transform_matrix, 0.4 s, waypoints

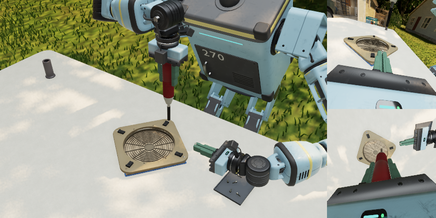R 443 -31 294, -1 0 -100, 0 100 0, 36. L 449 91 76, 0 -100 -8, -100 1 -1, 2. Base. Camera 1142 477 837, -63 -48 -61, -59 81 -2
right matrix: -1.000 0.000 -0.008 0.443 0.000 1.000 -0.003 -0.031 0.008 -0.003 -1.000 0.294; gripper: 0.036
left matrix: -0.006 -1.000 -0.005 0.449 -0.082 0.005 -0.997 0.091 0.997 -0.005 -0.082 0.076; gripper: 0.002
base: 0.000 0.000 0.000

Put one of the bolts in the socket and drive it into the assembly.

right matrix: -1.000 -0.001 -0.005 0.448 -0.001 1.000 0.000 0.061 0.005 0.000 -1.000 0.275; gripper: 0.026
left matrix: -0.005 -1.000 -0.004 0.449 -0.082 0.005 -0.997 0.091 0.997 -0.005 -0.082 0.075; gripper: 0.000
